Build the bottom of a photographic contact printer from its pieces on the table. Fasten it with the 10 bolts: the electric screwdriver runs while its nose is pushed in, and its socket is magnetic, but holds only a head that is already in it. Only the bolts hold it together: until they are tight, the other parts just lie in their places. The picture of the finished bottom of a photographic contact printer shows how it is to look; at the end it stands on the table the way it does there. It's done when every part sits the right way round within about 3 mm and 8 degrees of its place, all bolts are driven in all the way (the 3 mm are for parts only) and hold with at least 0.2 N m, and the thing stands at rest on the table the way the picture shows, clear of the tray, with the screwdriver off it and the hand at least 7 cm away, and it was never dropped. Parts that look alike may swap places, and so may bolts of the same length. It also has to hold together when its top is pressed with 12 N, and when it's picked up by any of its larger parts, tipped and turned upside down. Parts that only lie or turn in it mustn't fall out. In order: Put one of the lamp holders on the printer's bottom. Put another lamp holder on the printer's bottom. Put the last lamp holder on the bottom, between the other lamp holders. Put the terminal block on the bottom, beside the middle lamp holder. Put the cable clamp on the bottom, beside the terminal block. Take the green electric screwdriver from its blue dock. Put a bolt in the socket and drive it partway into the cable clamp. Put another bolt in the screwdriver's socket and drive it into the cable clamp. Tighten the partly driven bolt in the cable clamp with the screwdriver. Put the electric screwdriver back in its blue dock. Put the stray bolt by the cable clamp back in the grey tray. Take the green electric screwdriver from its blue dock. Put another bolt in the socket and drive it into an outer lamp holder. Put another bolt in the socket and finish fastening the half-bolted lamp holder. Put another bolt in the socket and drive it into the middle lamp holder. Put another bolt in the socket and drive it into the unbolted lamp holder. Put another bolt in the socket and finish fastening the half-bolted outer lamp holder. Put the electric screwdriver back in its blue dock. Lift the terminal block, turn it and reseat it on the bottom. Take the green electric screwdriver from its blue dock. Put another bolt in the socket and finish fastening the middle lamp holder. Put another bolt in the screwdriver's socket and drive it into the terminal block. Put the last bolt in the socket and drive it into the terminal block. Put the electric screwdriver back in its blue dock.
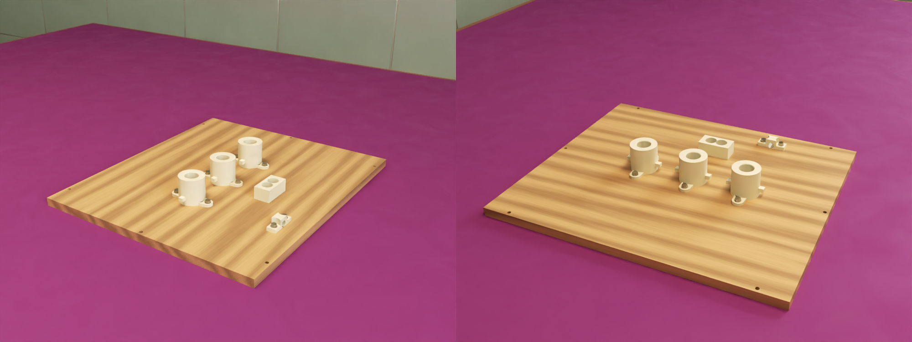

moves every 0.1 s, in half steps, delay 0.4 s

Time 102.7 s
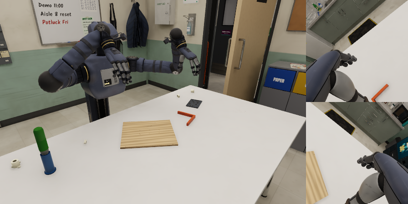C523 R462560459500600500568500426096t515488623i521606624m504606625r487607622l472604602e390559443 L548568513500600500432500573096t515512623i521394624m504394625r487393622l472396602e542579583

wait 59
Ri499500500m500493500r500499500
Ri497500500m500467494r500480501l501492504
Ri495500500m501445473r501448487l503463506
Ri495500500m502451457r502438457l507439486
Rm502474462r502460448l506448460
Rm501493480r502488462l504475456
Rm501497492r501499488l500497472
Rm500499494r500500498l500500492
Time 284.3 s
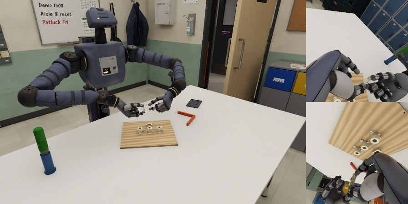C523 R483611479599488506511598519015t515527624i515569625m506544565r490542558l478541552e361578446 L496607479409540495487482598013t515473624i515433625m506457574r490459566l479461560e541574585

hold
hold
hold
hold
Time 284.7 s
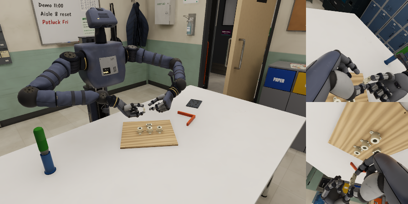C523 R484611479599488506511598519015t515527624i515570625m506544565r490542558l478541552e361578446 L496607479409540495487482598013t515473624i515433625m506457574r490459566l479461560e541574585

L498500501
L494502501
L488506499499498498500
L484508499
L481508498499498498500
L479510499499498498500
L479508499
L484506499
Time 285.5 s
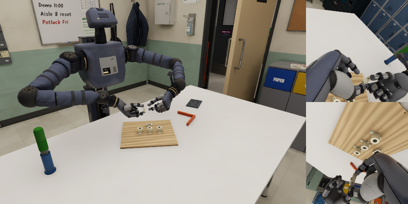C523 R484611479599488506511598519015t515527624i515569625m506544565r490542558l478541552e361578446 L495607479409541495487482598013t515473624i515433625m506457574r490459566l479461560e541574585

L488504499
L493504499
L495502498
L497502499
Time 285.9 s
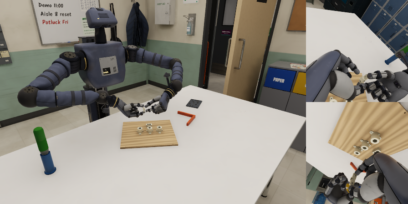C523 R484611479599488506511598519015t515527624i515570625m506544565r490542558l478541552e361578446 L491609479409542494485483597013t515473624i515433625m506457574r490459566l479461560e541575584

hold
Lt500495500i500504500
Li500509500
Lt500495500i500504500
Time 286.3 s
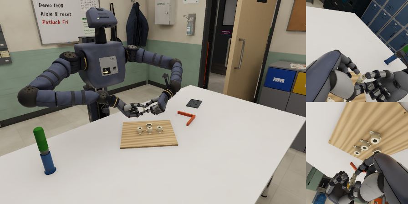C523 R484611479599488506511598519015t515527624i515570625m506544565r490542558l478541552e361578446 L489610479409542494485483597013t515473624i515433625m506457574r490459566l479461560e540575584

Lt500496500i500505500
Lt500496500i500503500
Lt500499500i500501500
Lt501494498i501506498m500500498r500500499l500500498
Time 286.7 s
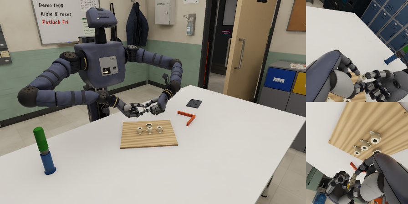C523 R484611479599488506511598519015t515527624i515570625m506544565r490542558l478541552e361578446 L489610479409542494485483597006t515469624i515439625m506457574r490459566l479461560e540575584

Lt501493498i501507498m500500497r500500497
Lm500500497l501500497
Rt500506499 Lm500500497r500500497
Lm500500497r500500497l500500498
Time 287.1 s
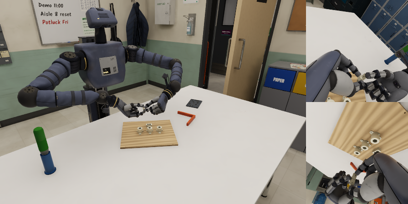C523 R484611479599488506511598519015t515527624i515569625m506544565r490542558l478541552e361578446 L489610479409542494485483597002t515466624i516442625m506457574r490459566l479461560e540575584

Lm500500497l500500498
Lm500500497r500500497l500500498
Lm500500497l500499498
Lr499499498
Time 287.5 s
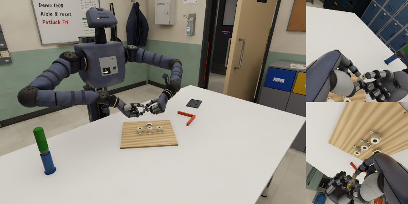C523 R484611479599488506511598519015t515527624i515569625m506544565r490542558l478541552e361578446 L489610479409542494485483597000t515465624i516443625m506456570r490459562l480461556e540575584

Lm500499498l500499499
Rt500504499i501495499 Ll500499499
Rt500501500i500499500 Lr500499499
Rt500499500i500501500
Rt500498500i500502500
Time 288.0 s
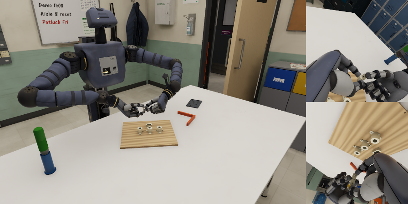C523 R484611479599488506511598519015t515527624i515569625m506544565r490542558l478541552e361578446 L489610479409542494485483597000t515465624i516443625m506456566r490459559l479460553e540575584

Rt500497500i500503500
Rt500495500i500505500
Rt500493500i500505500m500499504r500499504l500500502
Rt500494500m500500506l500498505
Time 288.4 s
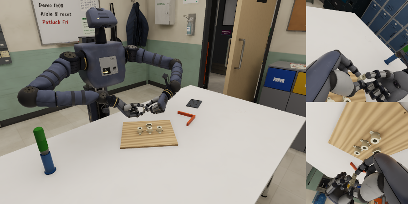C523 R484611479599488506511598519017t515526624i515571626m506544565r490542558l478541552e361578446 L489610479409542494485483597001t515465624i516443625m506455565r490458558l478459553e540575584

Rm500499507
Rt500498500i500501500m500500505r500500502l500500503
R498500501m500500503r500500502l500500502
R494500501
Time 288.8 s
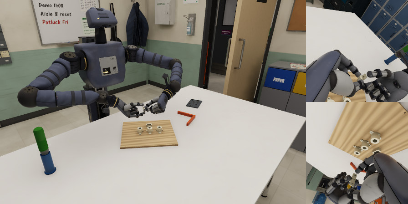C523 R484611479599488506511598519025t515520624i515576625m506544567r490541560l478541554e361578446 L489610479409542494485483597001t515465624i516443625m506455565r490458558l478459553e540575584

R487500500m500500501r500500502
R477502499r500500502l501500501
R468504499
R463506499r500499501
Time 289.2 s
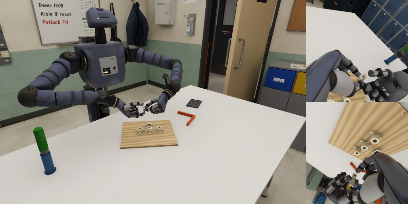C523 R483611479599488506511598519028t515517624i515577625m506543573r490541563l478540558e361578446 L489610479409542494485483597001t515465624i516443625m506455565r490458558l478459553e540575584

R463506499r500499501
R472504499
R482502500
hold
